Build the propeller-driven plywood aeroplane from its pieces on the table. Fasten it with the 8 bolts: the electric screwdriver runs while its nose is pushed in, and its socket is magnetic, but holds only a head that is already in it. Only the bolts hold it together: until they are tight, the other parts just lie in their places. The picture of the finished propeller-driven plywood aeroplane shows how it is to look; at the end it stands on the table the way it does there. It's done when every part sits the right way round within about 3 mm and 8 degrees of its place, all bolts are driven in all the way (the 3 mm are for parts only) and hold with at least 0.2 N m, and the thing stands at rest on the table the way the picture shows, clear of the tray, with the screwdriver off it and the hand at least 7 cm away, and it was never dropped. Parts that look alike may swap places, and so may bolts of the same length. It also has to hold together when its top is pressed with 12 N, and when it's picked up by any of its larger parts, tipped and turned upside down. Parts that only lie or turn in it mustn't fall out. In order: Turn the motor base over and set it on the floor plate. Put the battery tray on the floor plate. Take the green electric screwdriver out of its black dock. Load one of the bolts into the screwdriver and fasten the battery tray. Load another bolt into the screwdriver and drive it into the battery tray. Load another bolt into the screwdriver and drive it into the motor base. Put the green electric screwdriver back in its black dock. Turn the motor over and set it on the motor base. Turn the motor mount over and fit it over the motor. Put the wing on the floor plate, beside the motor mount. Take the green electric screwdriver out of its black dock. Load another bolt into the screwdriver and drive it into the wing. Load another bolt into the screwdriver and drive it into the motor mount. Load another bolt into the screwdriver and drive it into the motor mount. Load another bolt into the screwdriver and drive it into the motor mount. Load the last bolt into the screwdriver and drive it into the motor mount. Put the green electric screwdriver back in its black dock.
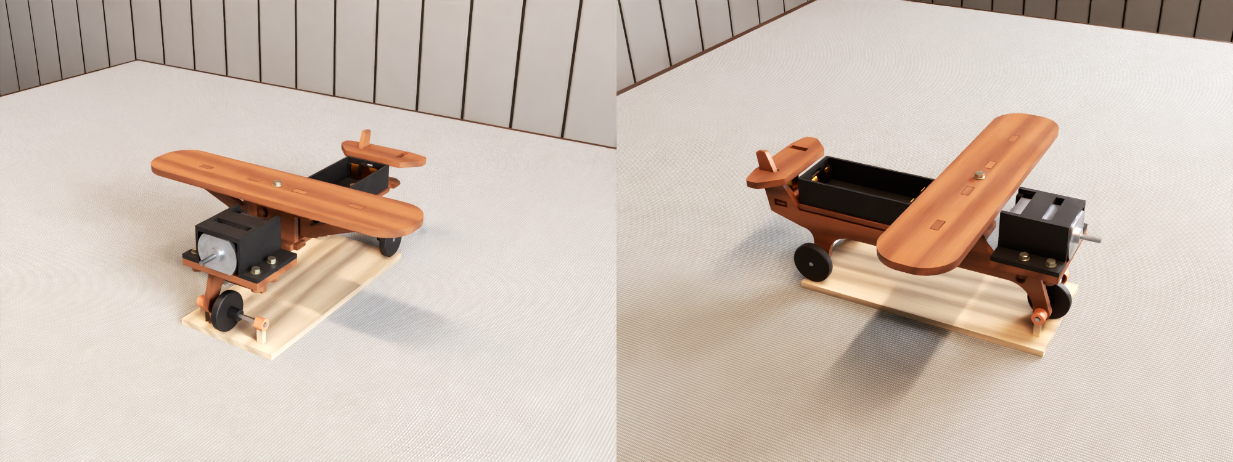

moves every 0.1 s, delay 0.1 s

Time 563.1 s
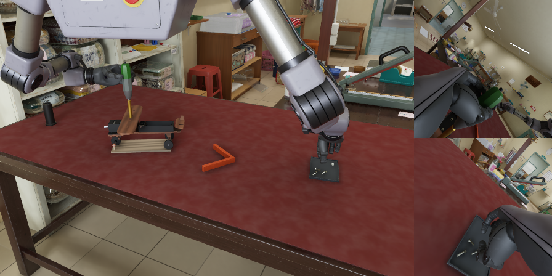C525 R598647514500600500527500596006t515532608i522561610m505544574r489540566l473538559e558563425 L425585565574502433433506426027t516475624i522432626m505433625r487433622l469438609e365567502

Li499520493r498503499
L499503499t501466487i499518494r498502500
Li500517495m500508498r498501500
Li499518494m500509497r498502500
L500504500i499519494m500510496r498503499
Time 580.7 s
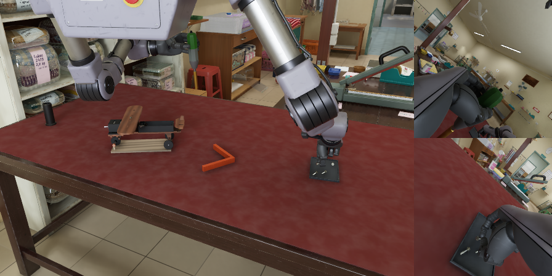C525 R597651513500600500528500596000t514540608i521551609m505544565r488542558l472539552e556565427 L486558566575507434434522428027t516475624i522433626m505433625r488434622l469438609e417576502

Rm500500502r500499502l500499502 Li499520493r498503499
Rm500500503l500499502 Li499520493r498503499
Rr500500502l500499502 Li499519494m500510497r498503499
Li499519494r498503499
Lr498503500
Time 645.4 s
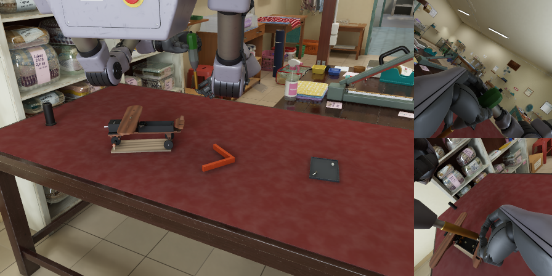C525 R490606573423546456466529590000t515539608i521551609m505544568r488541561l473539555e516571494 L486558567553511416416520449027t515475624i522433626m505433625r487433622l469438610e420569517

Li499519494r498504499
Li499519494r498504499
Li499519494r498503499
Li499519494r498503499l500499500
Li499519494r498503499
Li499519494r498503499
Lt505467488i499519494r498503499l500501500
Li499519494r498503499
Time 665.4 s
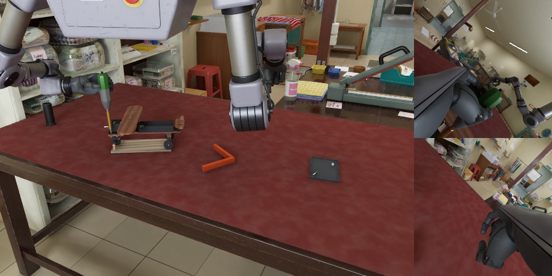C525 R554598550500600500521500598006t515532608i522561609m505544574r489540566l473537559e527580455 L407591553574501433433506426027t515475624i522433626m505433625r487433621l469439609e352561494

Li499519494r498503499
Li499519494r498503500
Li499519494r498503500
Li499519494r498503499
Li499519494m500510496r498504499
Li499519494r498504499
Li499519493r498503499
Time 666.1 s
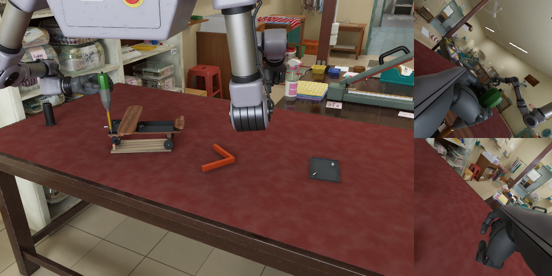C525 R554598550500600500521500598006t515532608i522561609m505544574r489540566l473537559e527580455 L407591553574501433433506426027t515475624i522433626m505433625r487433622l469439609e352561494

Li499519494r498503499
Li499519494r498503499
Lt505467488i499519494r498503500
Li499519494r498503500
Li499519494r498503499
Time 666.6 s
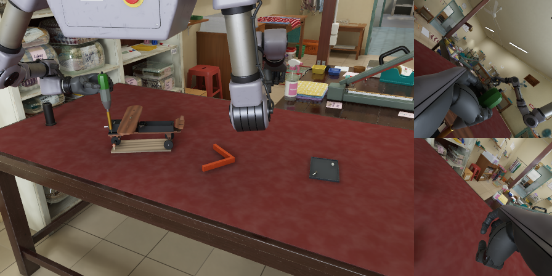C525 R554598550500600500521500598006t515532608i522561609m505544574r489540566l473537559e527580455 L407591553574501433433506426027t515475624i522433626m505433625r487433622l469439609e352561494

Li499519494r498504499
Li499519494r498504499
Li499519494r498503499
Li499519494r498503499
Li499519494r498503499
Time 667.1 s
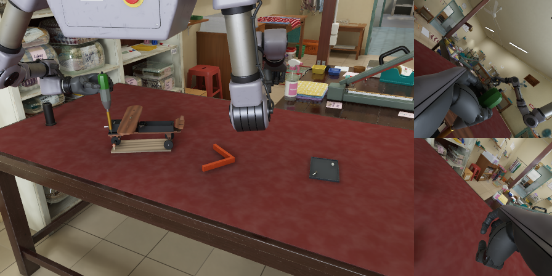C525 R554598550500600500521500598006t515532608i522561609m505544574r489540566l473537559e527580455 L407591553574501433433506426027t515475624i522433626m505433625r487433622l469439609e352561494

Li499519494r498503500
Li499519494r498503500
Li499519494r498503499
Li499519494r498504499
Lt506467488i499519494r498504499
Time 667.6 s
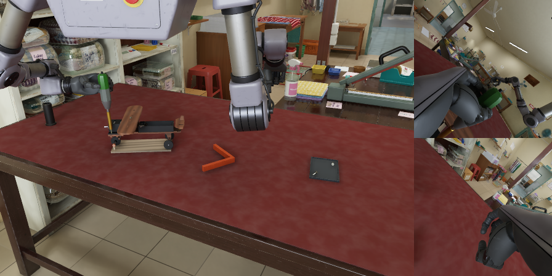C525 R554598550500600500521500598006t515532608i522561609m505544574r489540566l473537559e527580455 L407591553574501433433506426027t515475624i522433626m505433625r487433622l469439609e352561494

Li499519494r498503499
Li499519494r498503499
Lt504467488i499519494r498503500
Li499519494r498502500
Li499519494r498503500
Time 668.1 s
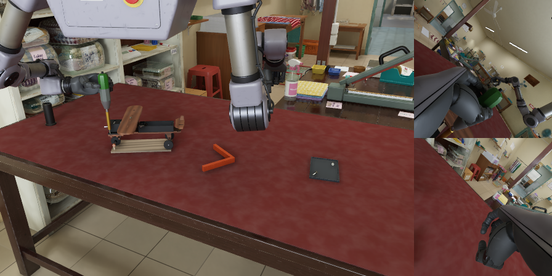C525 R554598550500600500521500598006t515532608i522561609m505544574r489540566l473537559e527580455 L407591553574501433433506426027t516475624i522433626m505433625r488434622l469439609e352561494

Li499519494r498504499
Li499519494r498504499
Li499519494r498504499
Li499519494r498504499
L499499502i499519494r498504499
L498500504i499519494r498504499
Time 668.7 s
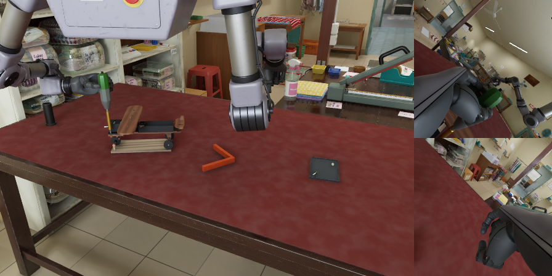C525 R554598550500600500521500598006t515532608i522561609m505544574r489540566l473537559e527580455 L407591553574501433433506426027t516475624i522433626m505433625r488434622l469439609e352561494

L498500506i499519494r498503499
L499500506i499519494r498503499
L499500504i499519494r498503499
Li499519494r498503499
L499501501i499519494r498503499
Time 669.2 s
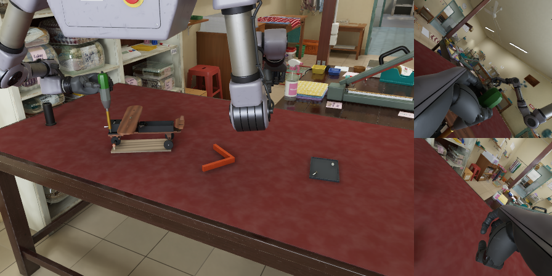C525 R554598550500600500521500598006t515532608i522561609m505544574r489540566l473537559e527580455 L406591555574501433433506426027t516475624i522433626m505433625r487434622l469439609e353561496

L499502501i499519494r498503499
Li499519494r498503500
L500501500i499519494r498502500
Li499520494r498503499
Li499520494r498504499
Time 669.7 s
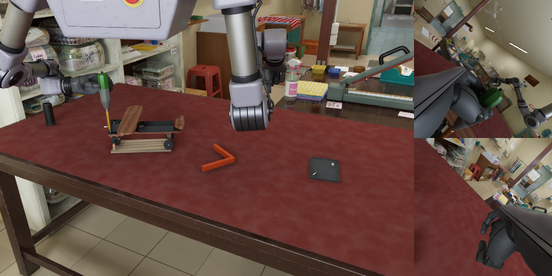C525 R554598550500600500521500598006t515532608i522561609m505544574r489540566l473537559e527580455 L406591556574501433433506426027t516475624i522432626m505433625r487434622l469439609e354561497

Li499520494r498503499
Li499520493r498503499
Li499520493r498503499
Lt503468488i499520493r498503500
Li499519494r498502500
Li499519494r498503499
Li499519494r498504499
Li499520494r498503499
L500501500501500498500i499520494r498503499
L500502499502500497500i499520493r498503499
L500503499502500496500i499520493r498503500
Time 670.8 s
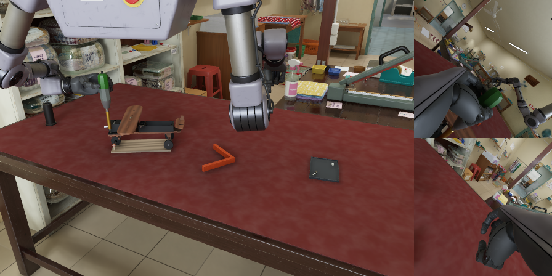C525 R554598550500600500521500598006t515532608i522561609m505544574r489540566l473537559e527580455 L406591556574501433433507426027t516475624i522432626m505433625r488434622l469439609e354562497

L500503499i499520493r498502500
Lt502468488i499520493r498502500
L500502499i499520493r498503499
Lt501468488i499520493r498503499
L501500500500500499500i499520493r498503499
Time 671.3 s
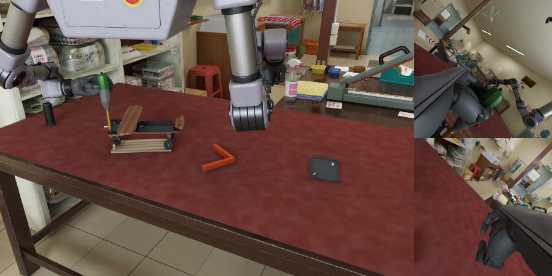C525 R554598550500600500521500598006t515532608i522561609m505544574r489540566l473537559e527580455 L406593555574499433433511426027t516475624i522433626m505433625r488434622l469439609e355562498

R500499500 Li499520493r498502500
Li499520493r498502500
Li499520493r498502500
Li499520493r498503499
L500499501501500499500i499520493r498503499
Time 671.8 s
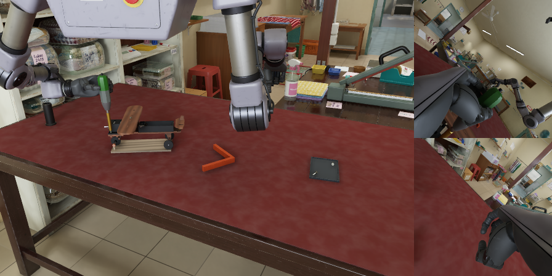C525 R554597550500600500521500598006t515532608i522561609m505544574r489540566l473537559e527580455 L406593555574499433433511426027t516475624i522433626m505433625r488434622l469439609e356563498

Li499520493r498503499
Li499520493m500509497r498502500
Li499520493r498502500
L500500500500500501500i499520493r498502500
L500501500499500503500i499520493r498503499
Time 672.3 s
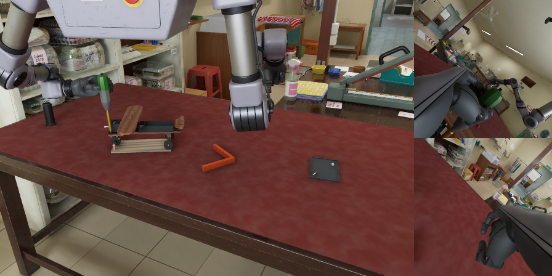C525 R554597550500600500521500598006t515532608i522561609m505544574r489540566l473537559e527580455 L406593555574499433433511426027t516475624i522432626m505433625r488434622l469439609e356563498

L500503500498500504500i499520493r498503499
L500504500498500503500i499520494r498503499
L501504500i499519494r498503499
L500504500i499519494r498504499
Li499520493r498504499
